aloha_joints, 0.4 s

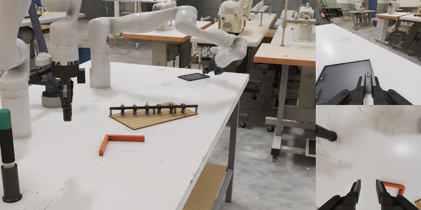R joints 3 15 37 121 -12 48 68, 349 -481 931, 0 -1 -100, -45 89 -1, 34. L joints 3 81 50 55 1 79 -113, 505 686 799, -60 59 -54, 71 71 0, 11. Camera 946 -1486 1326, -30 90 -31, 95 32 1
[0.046, 1.415, 0.877, 0.966, 0.024, 1.376, -1.977, 0.13, 0.046, 0.253, 0.644, 2.115, -0.205, 0.830, 1.191, 0.40]

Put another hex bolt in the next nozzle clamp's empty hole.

[0.066, 1.402, 0.879, 1.030, 0.036, 1.307, -1.964, 0.13, 0.046, 0.253, 0.645, 2.115, -0.205, 0.830, 1.191, 0.40]
